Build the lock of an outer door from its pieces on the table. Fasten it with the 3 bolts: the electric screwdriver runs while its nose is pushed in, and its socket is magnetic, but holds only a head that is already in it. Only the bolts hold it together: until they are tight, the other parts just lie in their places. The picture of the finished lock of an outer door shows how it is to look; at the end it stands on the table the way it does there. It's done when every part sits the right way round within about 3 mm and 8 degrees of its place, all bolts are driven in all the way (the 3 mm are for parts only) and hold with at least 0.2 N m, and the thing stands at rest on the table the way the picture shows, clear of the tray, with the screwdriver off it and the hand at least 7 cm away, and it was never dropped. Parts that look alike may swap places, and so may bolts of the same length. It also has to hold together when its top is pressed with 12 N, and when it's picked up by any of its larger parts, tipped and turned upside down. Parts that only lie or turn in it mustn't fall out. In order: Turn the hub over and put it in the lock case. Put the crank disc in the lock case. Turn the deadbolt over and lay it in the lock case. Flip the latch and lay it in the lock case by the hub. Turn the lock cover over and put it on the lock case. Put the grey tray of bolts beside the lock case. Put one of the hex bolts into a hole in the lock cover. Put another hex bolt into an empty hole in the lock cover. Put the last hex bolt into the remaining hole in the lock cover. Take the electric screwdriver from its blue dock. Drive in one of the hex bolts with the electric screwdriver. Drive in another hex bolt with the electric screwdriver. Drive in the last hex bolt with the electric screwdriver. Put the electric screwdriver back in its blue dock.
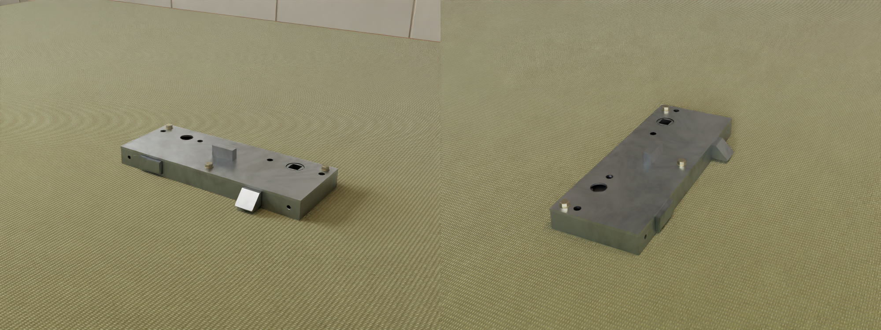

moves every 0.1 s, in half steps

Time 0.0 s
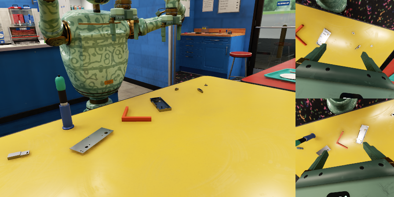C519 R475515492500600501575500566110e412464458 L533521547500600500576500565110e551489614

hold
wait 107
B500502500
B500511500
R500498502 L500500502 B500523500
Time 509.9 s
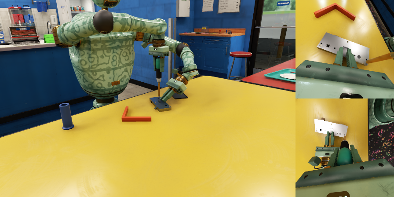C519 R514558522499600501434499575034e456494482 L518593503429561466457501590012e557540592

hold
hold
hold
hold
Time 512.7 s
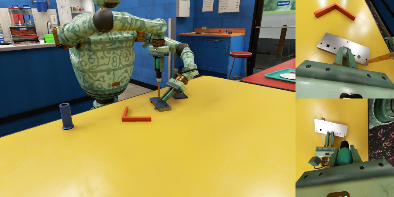C519 R514558522499600501434499575034e456493482 L518593503429561466457501590012e558541593

hold
R500510498
hold
R500508498
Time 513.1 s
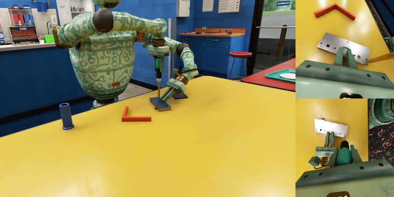C519 R514558522499600501434499575034e456493482 L518593503429561466457501590012e558541593

hold
hold
hold
hold
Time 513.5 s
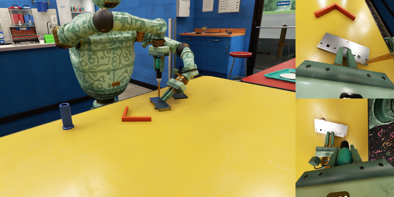C519 R514558522499600501434499575034e456493482 L518593503429561466457501590012e558541593

hold
hold
hold
hold
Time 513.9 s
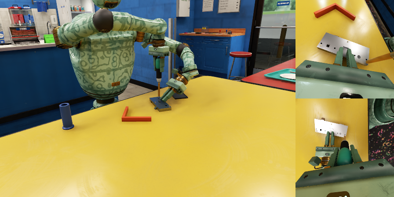C519 R514558522499600501434499575034e456493482 L518593503429561466457501590012e558541593

hold
hold
hold
R500510498
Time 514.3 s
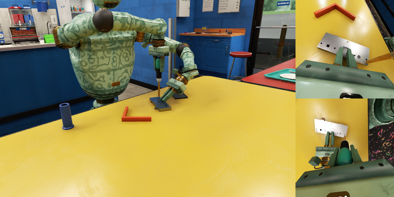C519 R514558522499600501434499575034e456493482 L518593503429561466457501590012e558541593

hold
R500508498
R500508498496500500500
hold
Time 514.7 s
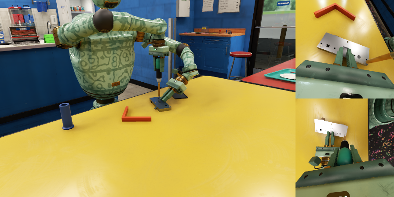C519 R514558522499600501434499575034e456493482 L518593503429561466457501590012e558541593

hold
R500510498
hold
R500508498
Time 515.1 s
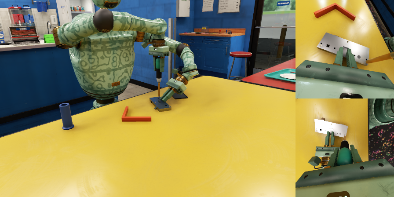C519 R514558522499600500434499575034e456493482 L518593503429561466457501590012e558541593

hold
hold
hold
hold
